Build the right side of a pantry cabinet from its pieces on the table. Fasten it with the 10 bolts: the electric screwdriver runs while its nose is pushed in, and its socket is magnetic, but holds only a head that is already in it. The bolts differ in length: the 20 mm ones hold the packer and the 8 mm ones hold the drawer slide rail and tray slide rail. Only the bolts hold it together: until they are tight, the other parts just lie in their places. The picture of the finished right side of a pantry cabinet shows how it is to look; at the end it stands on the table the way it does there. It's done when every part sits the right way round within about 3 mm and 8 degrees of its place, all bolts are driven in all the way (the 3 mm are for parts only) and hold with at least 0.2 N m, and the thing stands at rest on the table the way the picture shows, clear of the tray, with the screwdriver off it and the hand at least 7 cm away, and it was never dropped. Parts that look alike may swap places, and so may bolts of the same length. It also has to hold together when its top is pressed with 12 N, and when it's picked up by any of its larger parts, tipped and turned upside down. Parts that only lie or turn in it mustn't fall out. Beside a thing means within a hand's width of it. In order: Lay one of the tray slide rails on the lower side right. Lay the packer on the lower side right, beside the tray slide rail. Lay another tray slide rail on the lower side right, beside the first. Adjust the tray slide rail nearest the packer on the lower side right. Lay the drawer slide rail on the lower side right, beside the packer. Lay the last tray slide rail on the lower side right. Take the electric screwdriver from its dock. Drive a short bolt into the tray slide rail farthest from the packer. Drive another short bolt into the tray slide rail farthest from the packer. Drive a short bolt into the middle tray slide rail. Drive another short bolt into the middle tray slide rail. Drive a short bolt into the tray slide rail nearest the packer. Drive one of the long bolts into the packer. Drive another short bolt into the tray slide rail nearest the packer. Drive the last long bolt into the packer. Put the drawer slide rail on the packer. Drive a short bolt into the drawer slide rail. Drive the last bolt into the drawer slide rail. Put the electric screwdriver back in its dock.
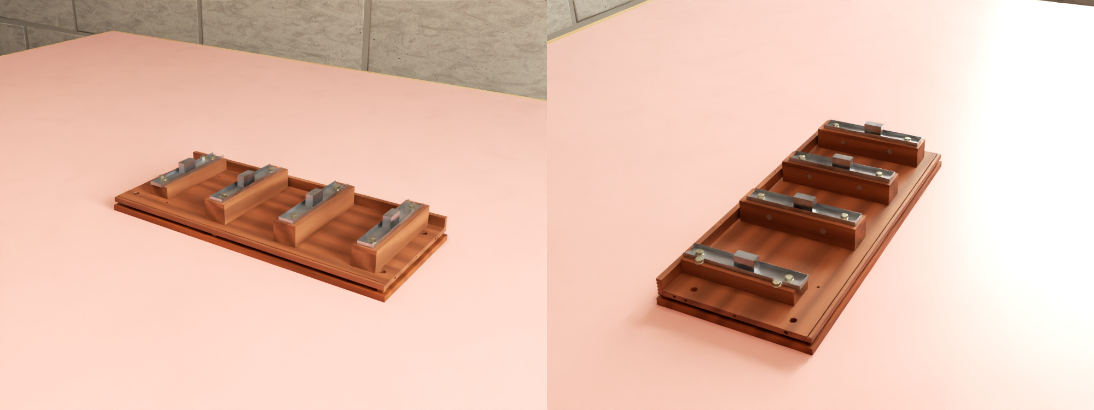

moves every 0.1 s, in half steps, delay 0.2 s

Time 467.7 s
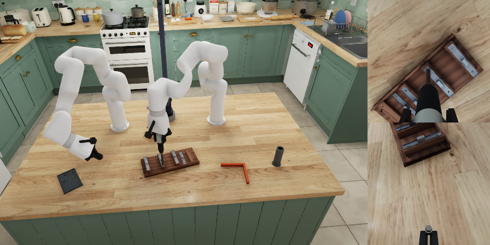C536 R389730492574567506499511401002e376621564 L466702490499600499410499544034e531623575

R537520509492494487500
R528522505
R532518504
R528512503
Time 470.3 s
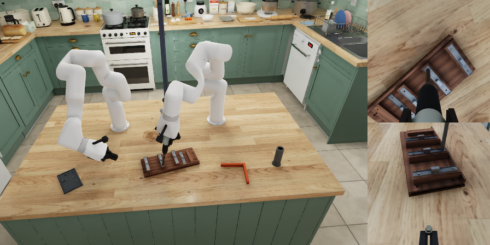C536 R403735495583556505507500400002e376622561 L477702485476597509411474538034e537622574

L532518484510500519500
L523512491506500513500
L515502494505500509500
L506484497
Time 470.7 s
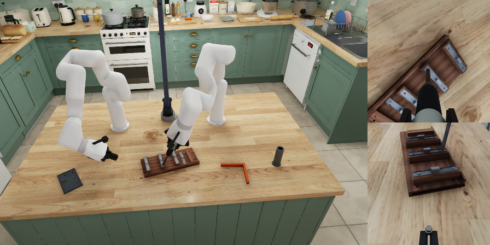C536 R403735495582556505507500400002e376622561 L484705481461590517417457535034e540623570

L500460500
L490428501498502498500
L477414503494502497500
L454414510493504495500
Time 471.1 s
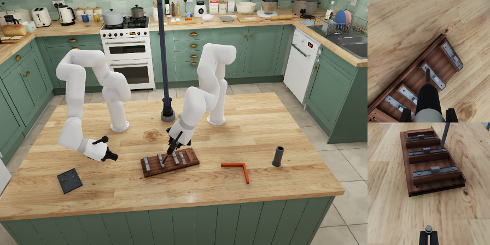C536 R403735495583556505507500400002e376622560 L484699481460590518417457535034e541623570

L436428514491506493500
L417444518491508493500
L407452519489508493500
L397464521489506491500
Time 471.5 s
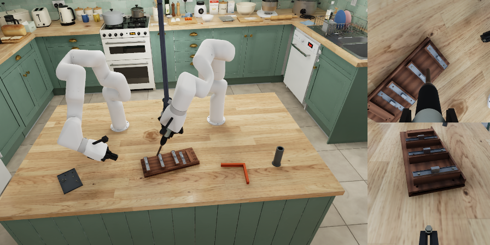C536 R403735495583556505507500400002e376622560 L472683484465593514417463541034e538622573

L392472525489506491500
L392478525489506491500
L394482525489506493500
L394482525489508493500
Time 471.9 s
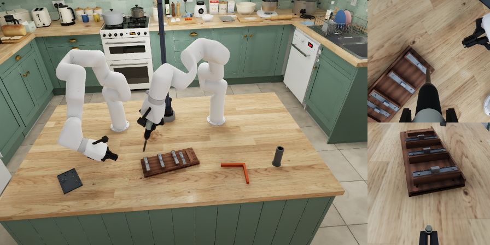C536 R403735495582556505507500400002e376622561 L451677488472596508416472547034e530625570

L396482525489508493500
L401488522489506493500
L407502521491506493500
L422514514493504495500
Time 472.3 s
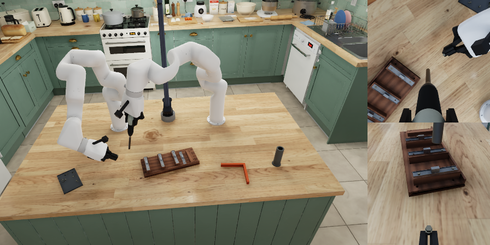C536 R403735495582556505507500400002e376622561 L429675493478598502417481553034e518633566

L442526509494502497500
L471532502496502500500
L488528502498502500500
L500514500
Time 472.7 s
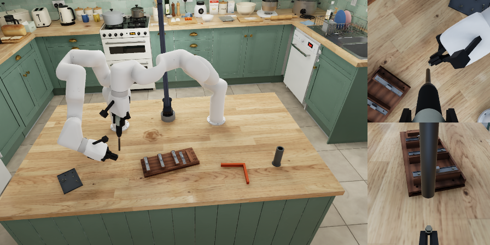C536 R403735495583556505507500400002e376622561 L417680496482598499418485556034e509641563

hold
hold
L500500500
hold
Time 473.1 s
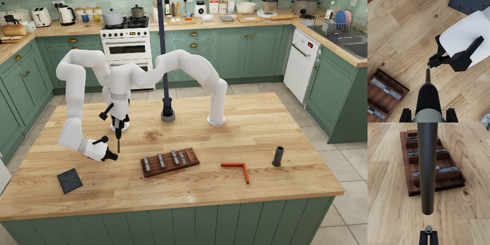C536 R403735495583556505507500400002e376622561 L417682496481598498418486556034e510640564

hold
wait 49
R502498500
R506494501
R508492503
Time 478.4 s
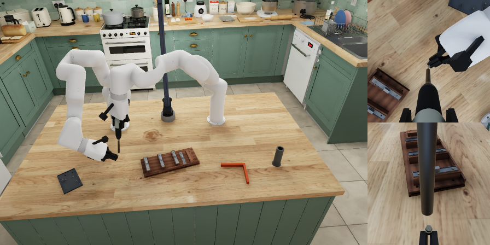C536 R403735495583556505507500400002e376622561 L417682496482598498418486556034e510640564

R508492503
R504492500
R502488498
R500488500
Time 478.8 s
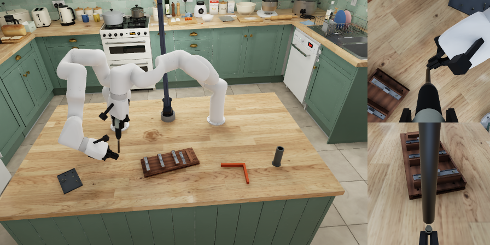C536 R404733495583556505507500400002e376622562 L417682496482598498418486556034e509640564

R500488500
R500492502
R500494500
hold
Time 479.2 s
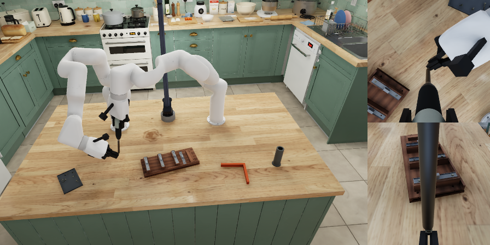C536 R404731495582556505507500400002e377621564 L417682496482598498418486556034e509640564

R500496500
R502496500
R502496500
R500500500
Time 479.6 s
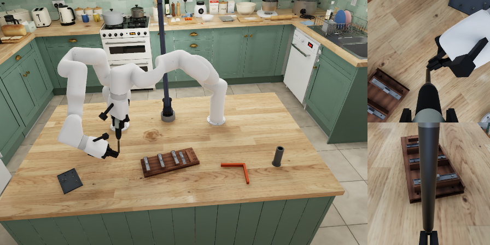C536 R404730495582556505507500400002e377621564 L417682496482598498418486556034e509640564

hold
hold
hold
hold
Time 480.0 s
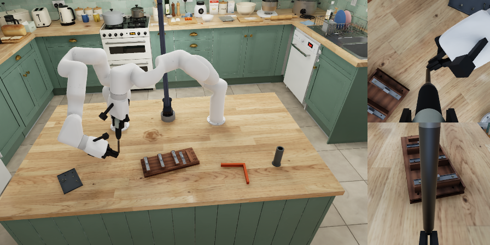C536 R404730495582556505507500400002e377621564 L417682496481598498418486556034e510640564

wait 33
L498500500500498500500
L498500500502484500500
L500500500506470501500
L500498500506462501500
L500498500506460499500
L500498502506460499500
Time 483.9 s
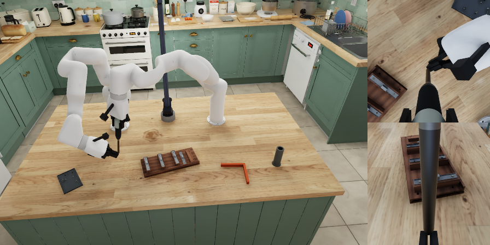C536 R404730495582556505507500400002e377621564 L416682496481598498411484544034e509640564

R500500500 L502498500508460501500
L502498500508460501500
L500498502506460499500
L500498502506460499500
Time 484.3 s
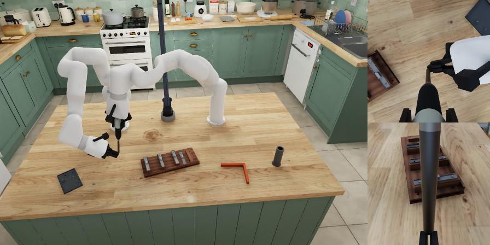C536 R404730495583556505507500400002e377621564 L417682496482598498403482516034e509641565

L500498500508460499500
L500498498508460501500
L500498500506460499500
L500496502506462499500
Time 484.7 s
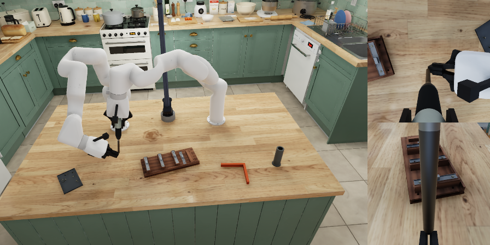C536 R405730495582556505507500400002e377621564 L417682495483598498403482486034e507642565

L500496500506462501500
R502502500 L500498500506460501500
L498500502506460501500
R500500500 L500498500498510500500
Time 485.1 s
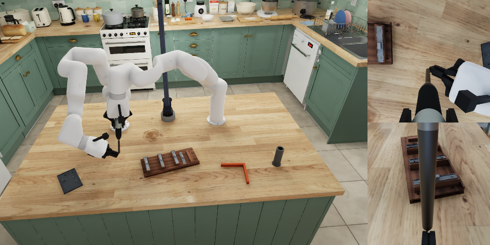C536 R404730495583556505507500400000e377621564 L417682496483599497410484459034e506642565

L500496498496528501500
hold
hold
L500498500
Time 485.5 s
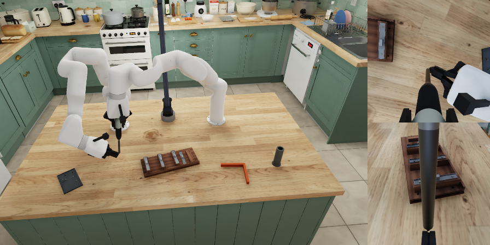C536 R404730495583556505507500400000e377621564 L417682496484599497410484460034e506642565

hold
hold
hold
hold
hold
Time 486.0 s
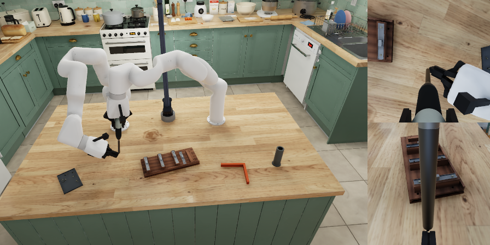C536 R404730495583556505507500400000e377621564 L417682496483599497410484460034e507642565

hold
hold
hold
hold
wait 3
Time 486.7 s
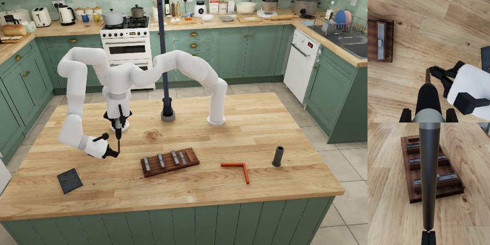C536 R404730495583556505507500400000e377621564 L417682496484599497410484460034e506642565

hold
hold
hold
hold
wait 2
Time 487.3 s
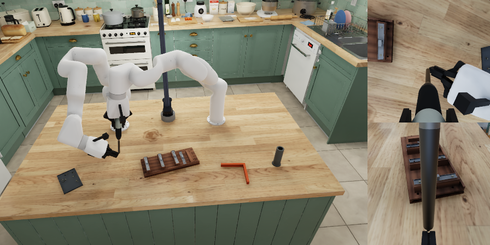C536 R404730495583556505507500400000e377621564 L417682496484599498410484460034e506642565

hold
hold
hold
hold
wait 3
